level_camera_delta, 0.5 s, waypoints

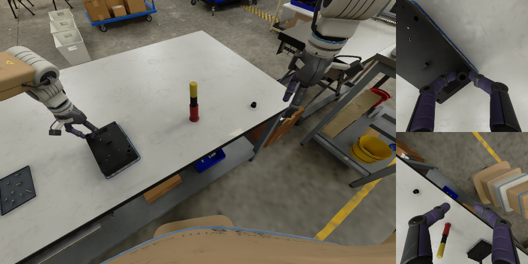R 239 308 313, 0 100 0, -34 0 -94, 46, tips 0 -32 146, 0 31 147. L -429 520 357, -1 100 -1, -100 -1 2, 20, tips 0 20 146, 0 -17 146. Base. Head -8 54. Camera 586, 0 81 59, 100 0 0

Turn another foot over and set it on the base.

R500500500500500500500t500499500i500501500 L500506501500500500485t500495499i500506498
